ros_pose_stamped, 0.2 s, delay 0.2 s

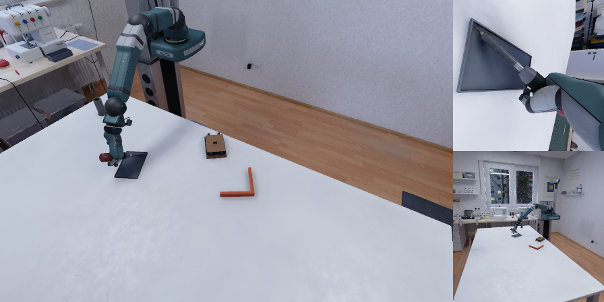R 226 -742 37, -45 -43 -78, 86 -46 -23, 0, tips 35 65 102, 19 40 65, 5 40 64. Base. Camera 942 -1101 780, -31 63 -71, 89 46 2
pose: {position: {x: 0.2264, y: -0.7416, z: 0.0369}, orientation: {x: 0.792, y: 0.515, z: -0.322, w: 0.063}}
gripper: {position: 0.0000}
thumb: {thumb_x: 0.0346, thumb_y: 0.0648, thumb_z: 0.1024}
index: {index_x: 0.0194, index_y: 0.0398, index_z: 0.0646}
middle: {middle_x: 0.0053, middle_y: 0.0402, middle_z: 0.0636}
base: {forward: 0.0000, left: 0.0000, turn_left: 0.000}

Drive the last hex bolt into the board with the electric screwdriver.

pose: {position: {x: 0.2286, y: -0.7369, z: 0.0380}, orientation: {x: 0.793, y: 0.515, z: -0.320, w: 0.062}}
thumb: {thumb_x: 0.0342, thumb_y: 0.0656, thumb_z: 0.1020}
index: {index_x: 0.0212, index_y: 0.0490, index_z: 0.0578}
middle: {middle_x: 0.0058, middle_y: 0.0465, middle_z: 0.0591}
base: {forward: 0.0002, left: 0.0000, turn_left: 0.000}
